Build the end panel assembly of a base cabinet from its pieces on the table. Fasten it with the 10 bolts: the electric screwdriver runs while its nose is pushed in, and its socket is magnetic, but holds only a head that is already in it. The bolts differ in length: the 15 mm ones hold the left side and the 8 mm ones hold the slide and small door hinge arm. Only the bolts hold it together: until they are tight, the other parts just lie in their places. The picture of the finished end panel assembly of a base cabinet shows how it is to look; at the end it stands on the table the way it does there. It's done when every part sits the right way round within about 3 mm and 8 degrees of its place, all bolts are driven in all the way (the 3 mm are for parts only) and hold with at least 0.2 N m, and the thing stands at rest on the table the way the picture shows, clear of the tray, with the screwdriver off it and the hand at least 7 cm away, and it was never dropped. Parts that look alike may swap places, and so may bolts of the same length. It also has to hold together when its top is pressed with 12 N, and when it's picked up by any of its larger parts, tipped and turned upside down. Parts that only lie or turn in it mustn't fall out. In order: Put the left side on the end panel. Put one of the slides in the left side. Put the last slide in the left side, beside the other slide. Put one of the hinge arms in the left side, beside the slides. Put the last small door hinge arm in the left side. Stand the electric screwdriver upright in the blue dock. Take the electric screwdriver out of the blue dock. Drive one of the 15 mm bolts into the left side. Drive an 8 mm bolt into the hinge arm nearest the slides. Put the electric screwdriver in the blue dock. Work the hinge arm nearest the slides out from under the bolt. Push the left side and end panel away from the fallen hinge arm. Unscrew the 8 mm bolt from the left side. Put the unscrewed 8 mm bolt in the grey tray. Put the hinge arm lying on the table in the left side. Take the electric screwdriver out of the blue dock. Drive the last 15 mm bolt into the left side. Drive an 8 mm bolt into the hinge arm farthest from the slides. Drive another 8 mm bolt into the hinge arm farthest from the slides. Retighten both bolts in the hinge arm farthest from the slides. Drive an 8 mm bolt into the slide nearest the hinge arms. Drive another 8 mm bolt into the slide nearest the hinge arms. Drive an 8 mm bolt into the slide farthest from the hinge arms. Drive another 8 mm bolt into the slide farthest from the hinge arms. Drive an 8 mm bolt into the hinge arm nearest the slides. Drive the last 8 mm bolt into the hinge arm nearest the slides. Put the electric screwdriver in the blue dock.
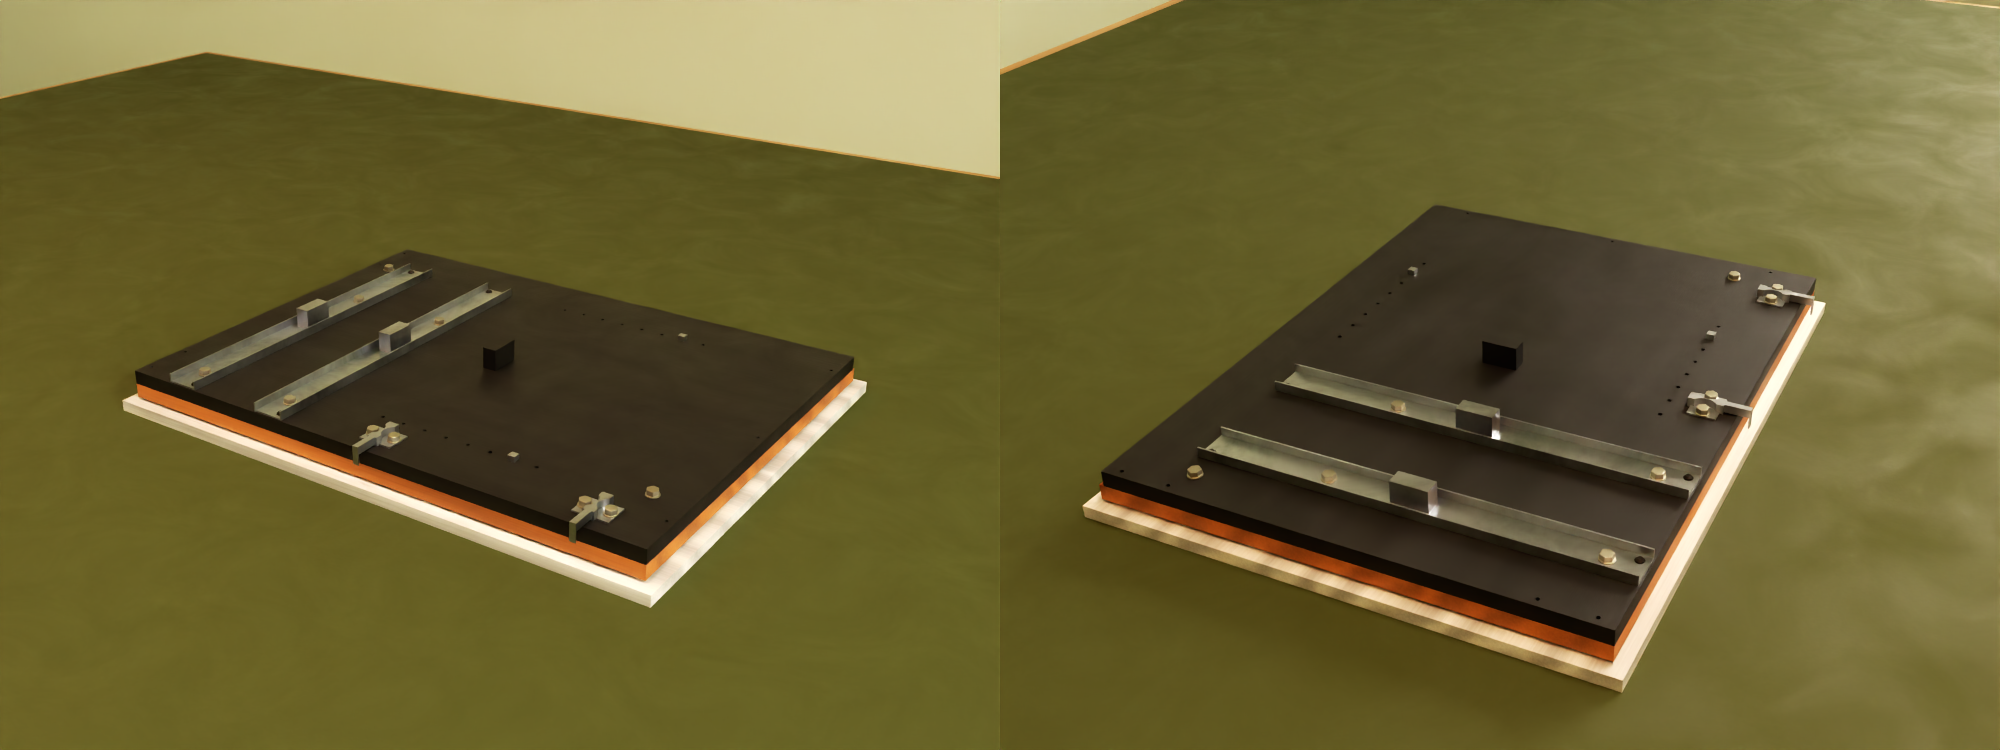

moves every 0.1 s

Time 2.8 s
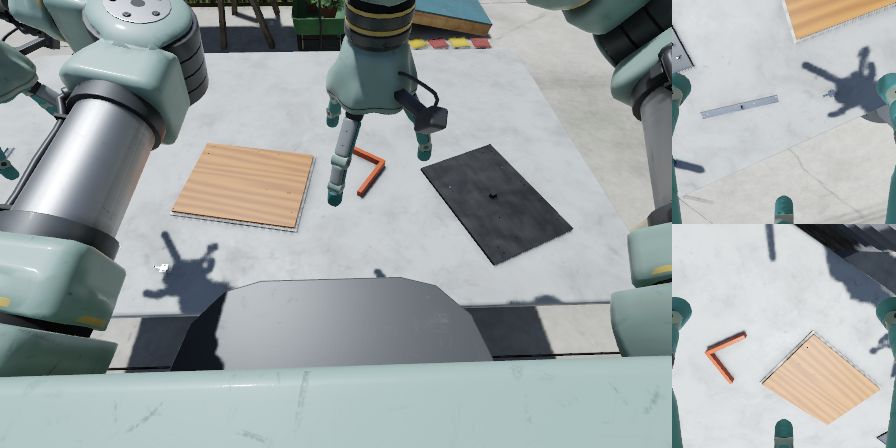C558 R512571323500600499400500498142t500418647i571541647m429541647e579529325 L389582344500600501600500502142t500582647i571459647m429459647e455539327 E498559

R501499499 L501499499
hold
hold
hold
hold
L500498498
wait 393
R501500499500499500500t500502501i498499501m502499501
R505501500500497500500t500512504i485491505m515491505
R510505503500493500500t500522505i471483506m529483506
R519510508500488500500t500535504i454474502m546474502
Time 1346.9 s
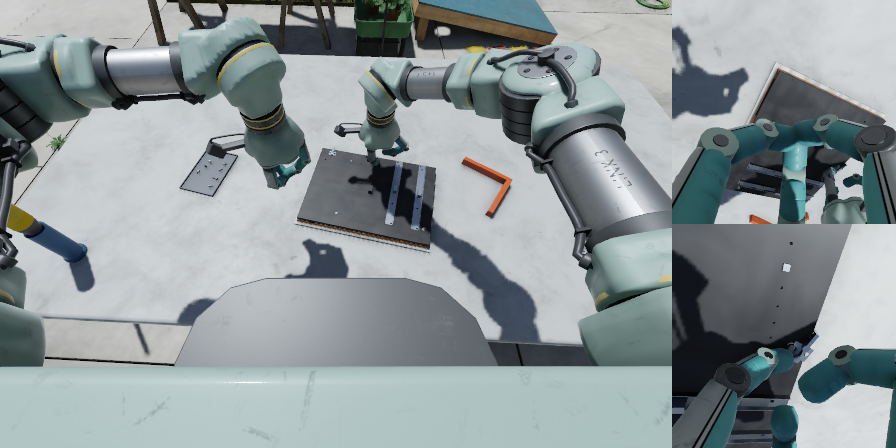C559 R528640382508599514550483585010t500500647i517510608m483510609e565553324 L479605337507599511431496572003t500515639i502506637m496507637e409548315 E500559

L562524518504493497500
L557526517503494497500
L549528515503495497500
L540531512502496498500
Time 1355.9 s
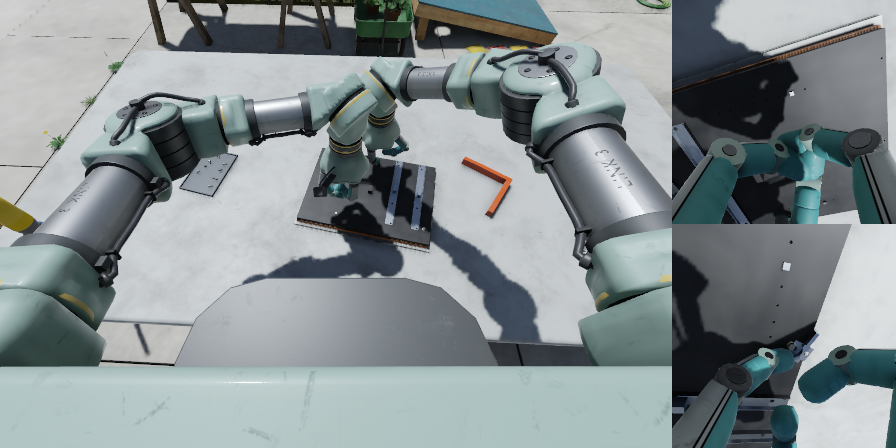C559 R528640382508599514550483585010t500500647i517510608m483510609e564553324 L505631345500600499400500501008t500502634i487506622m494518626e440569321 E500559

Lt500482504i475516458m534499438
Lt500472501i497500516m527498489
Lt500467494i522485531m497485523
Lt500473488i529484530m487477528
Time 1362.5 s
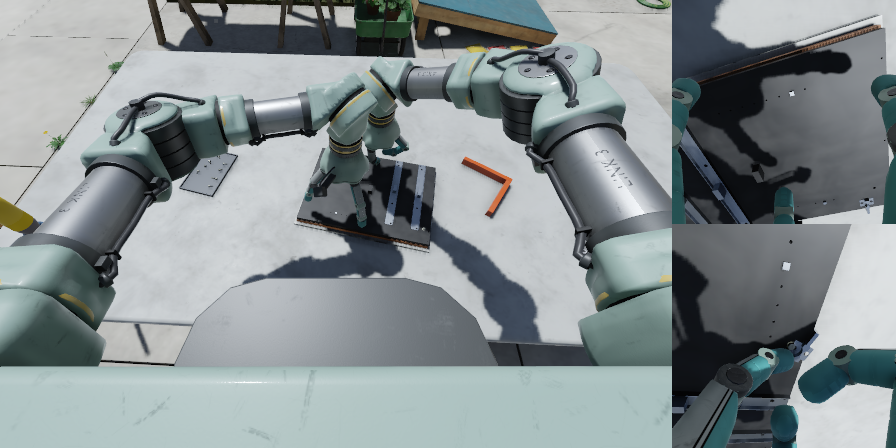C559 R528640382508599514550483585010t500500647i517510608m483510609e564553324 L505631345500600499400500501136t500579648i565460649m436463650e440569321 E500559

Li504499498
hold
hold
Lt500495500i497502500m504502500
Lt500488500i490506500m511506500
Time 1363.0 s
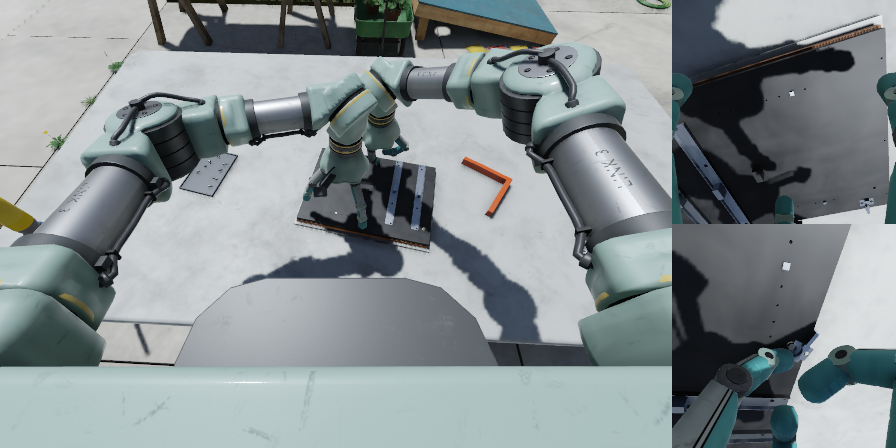C559 R528640382508599514550483585010t500500647i517510608m483510609e564553324 L505631345500600499400500501142t500582647i571459647m429459646e440569321 E500559

hold
Li496502500m504502500
Lt500493502i489506503m512507503
Lt500478502i470517501m530517501
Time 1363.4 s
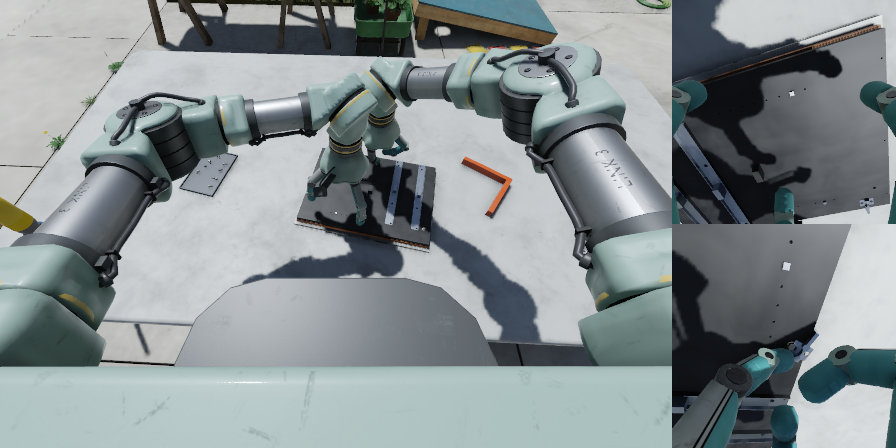C559 R528640382508599514550483585010t500500647i517510608m483510609e564553324 L505631345500600499400500501123t500570647i561465648m440465647e440569321 E500559

Lt500463499i451528494m549528493
Lt500462495i453528487m547527487
Rt500498500 Lt500512497i518490497m481489498
Lt500531499i539478502m461477503
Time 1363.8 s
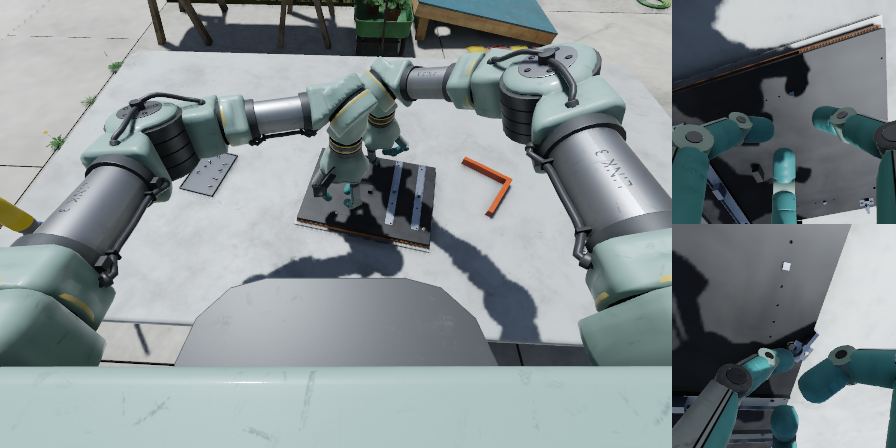C559 R528640382508599514550483585010t500500647i517510608m483510609e564553324 L505631345500600499400500501028t500533646i515491642m485492641e440569321 E500559

hold
hold
Rt500499501
Lt500501500
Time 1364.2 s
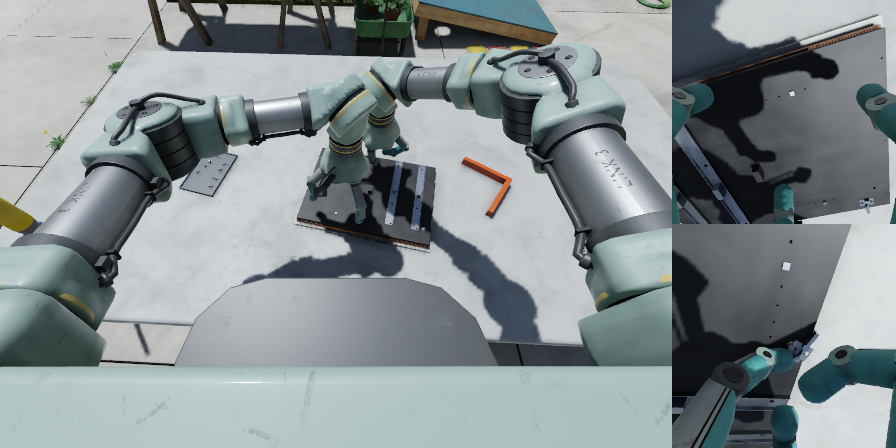C559 R528640382508599514550483585010t500499646i517510608m483510609e564553324 L505631345500600499400500501118t500568646i558467647m442466647e440569321 E500559

hold
hold
Rt500499501
Rt500500501
hold
hold
hold
hold
hold
hold
Rt500499500
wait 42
Lt500498500i499500500
L500500499t500496500i498501500m501501500
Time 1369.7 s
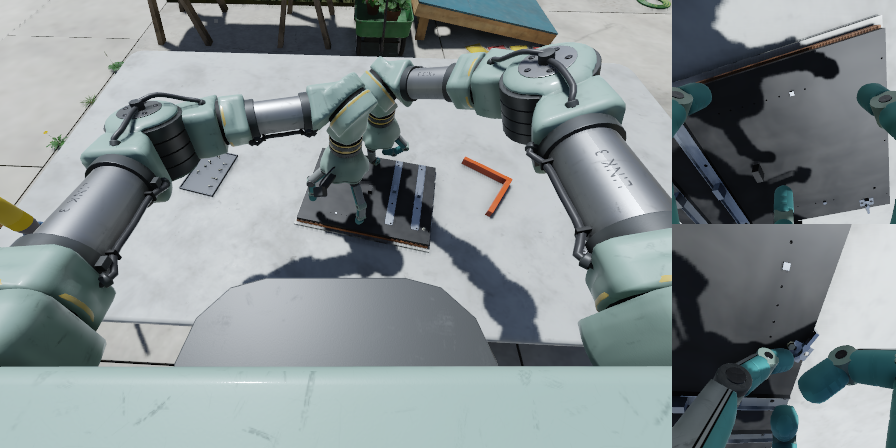C559 R528640382508599514550483585010t500500647i517510608m483510609e564553324 L505631345500600499400500501118t500567646i558466647m442466647e440569321 E500559

L500501499t500486501i484509501m515509501
L500503499t500476500i471516499m529517499
Rt500500501 L500505499t500465496i456525492m544526492
L500506500t500470494i465520490m535520490
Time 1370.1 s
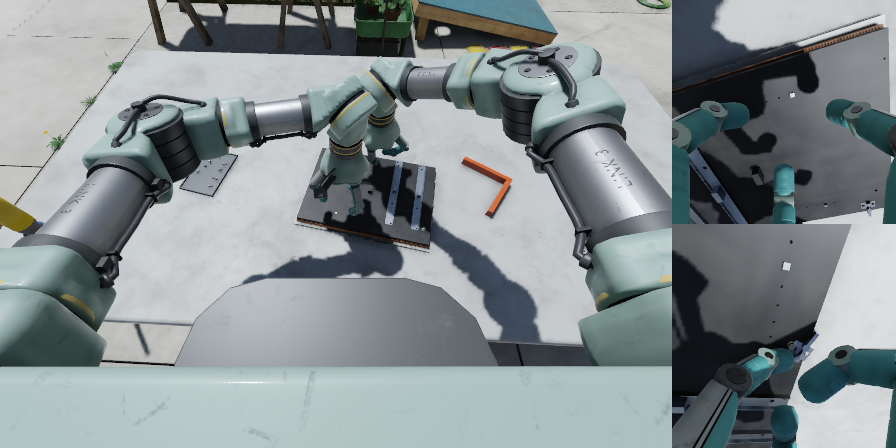C559 R528640382508599514550483585010t500500647i517510608m483510609e564553324 L505632345500600499400500501064t500544646i533481646m467481646e440569321 E500559

L500506500t500472491i471517486m529517486
L500507500t500515502i522488504m478487504
Rt500499500 L500507500t500519505i525486508m475486508
L500507500t500517506i524486509m477487509
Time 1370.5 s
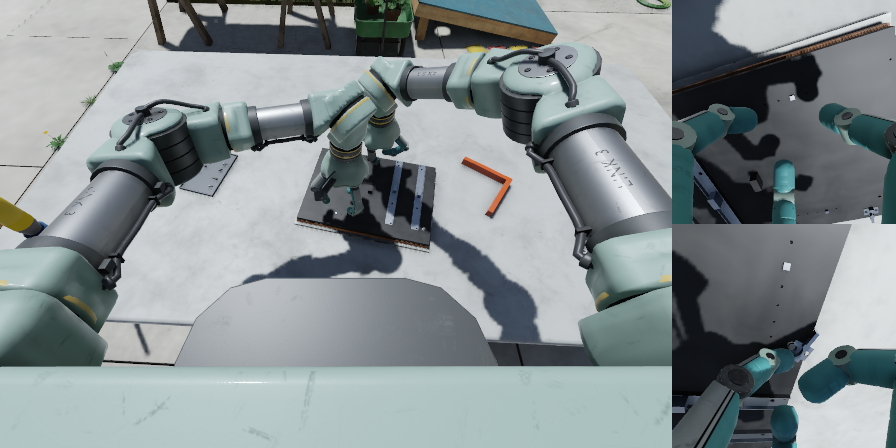C559 R528640382508599514550483585010t500500647i517510608m483510609e564553324 L505635346500600499400500501061t500542646i532482646m468481646e440571320 E500559

L500507500t500508502i512493502m488493502
Rt500499500 L500507500t500503500
L499508500
L499507499
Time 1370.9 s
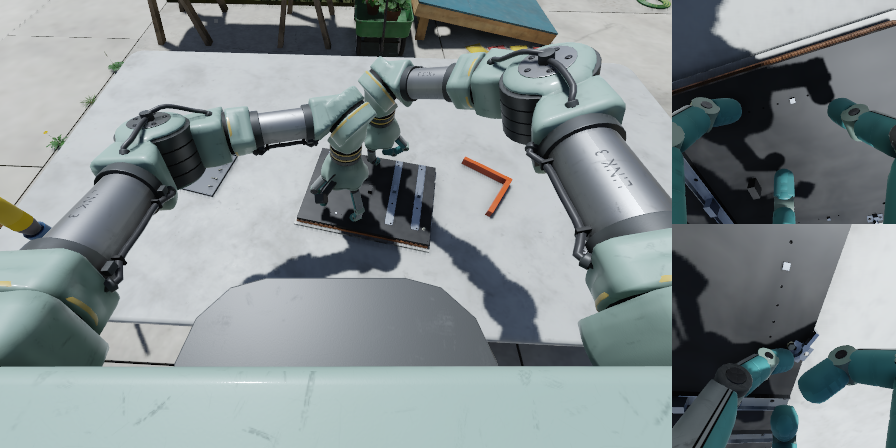C559 R528640382508599514550483585010t500500647i517510608m483510609e564553324 L506637346500600499400500501074t500545647i539478647m461478647e441572320 E500559

L499506499i501499500
hold
hold
L500500499
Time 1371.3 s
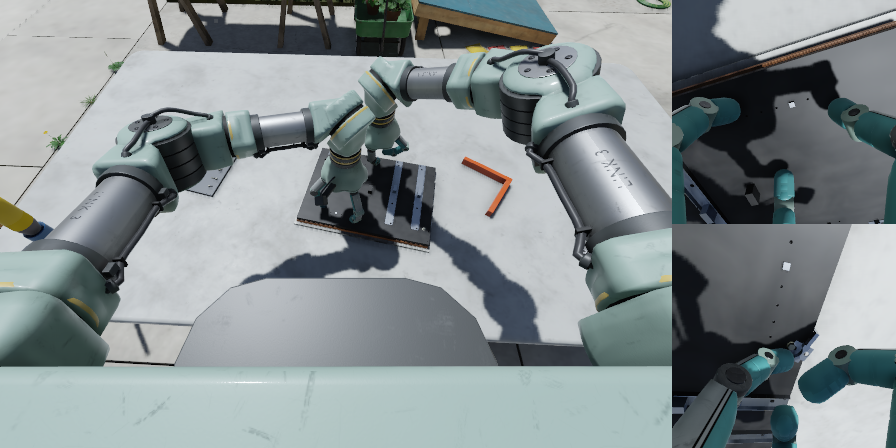C559 R528640382508599514550483585010t500500646i517510608m483510609e564553324 L505639346500600499400500501075t500546646i539477647m460477647e441573320 E500559

Rt500499501
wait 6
L499500499
L499503499
Rt500498500 L499506499
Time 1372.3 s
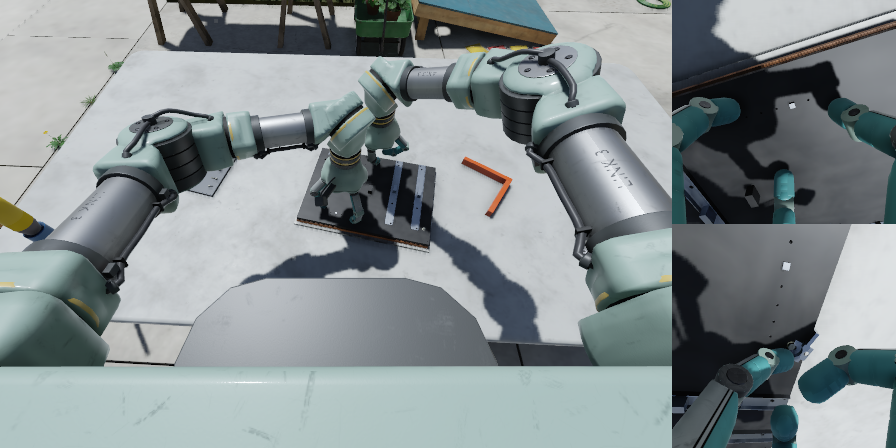C559 R528640382508599514550483585010t500500647i517510608m483510609e564553324 L505639346500600499400500501075t500546646i539477647m460477647e441574320 E500559

L500508499
L500509499
L500511498
Rt500500501 L499512498
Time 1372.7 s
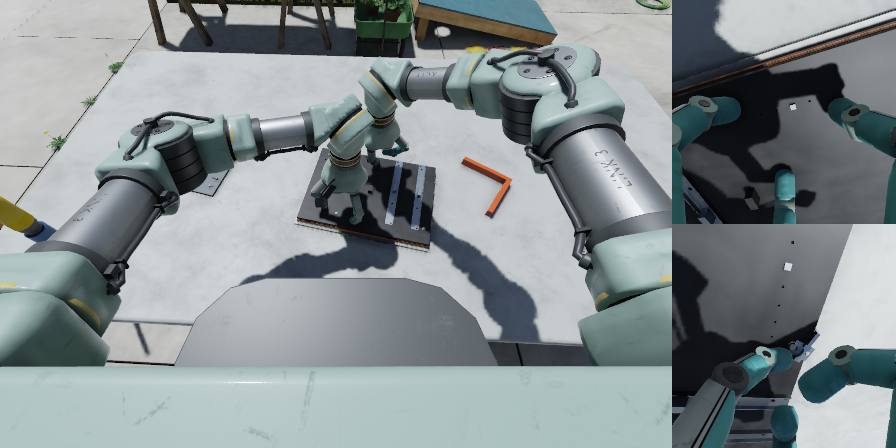C559 R528640382508599514550483585011t500499647i517510608m483510609e564553324 L506640347501600500400501501075t500546646i540478646m461478646e441575320 E500559

Rt500501500 L499514498
Lm499498501
L499515498t500500501
Rt500501500 Li500498502
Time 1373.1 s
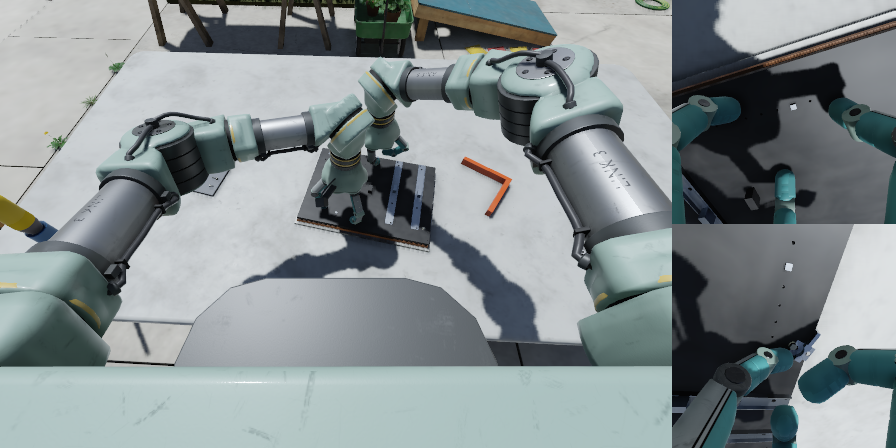C559 R528640383508599514550483585010t500499647i517510608m483510609e564553325 L506640347501600500400501501075t500546646i540478645m461478646e441575320 E500559

L498516498i500497502m498497501
hold
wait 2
Lm499497502
Li500497503
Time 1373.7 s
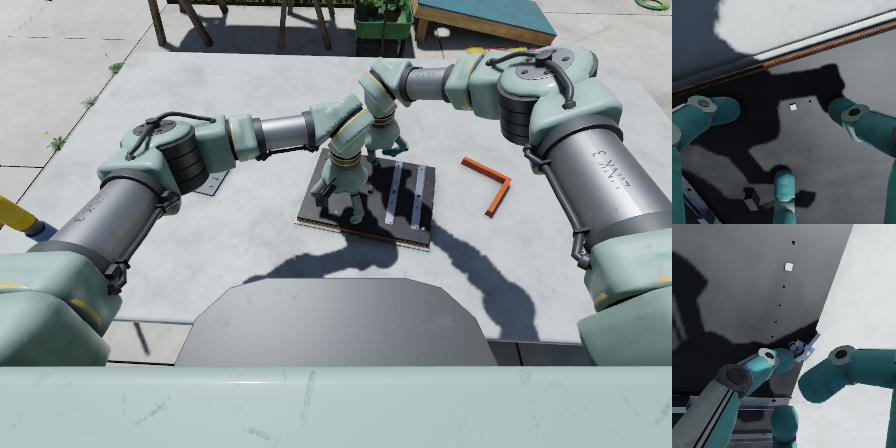C559 R528640383508599514550483585010t500500647i517510608m483510609e564554325 L506640347500600500400500501075t500546646i540478646m461478646e441575320 E500559

Lt500500501m498497502
hold
hold
Li500496502
L499515498m498496501
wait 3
Li500495502m497495501
hold
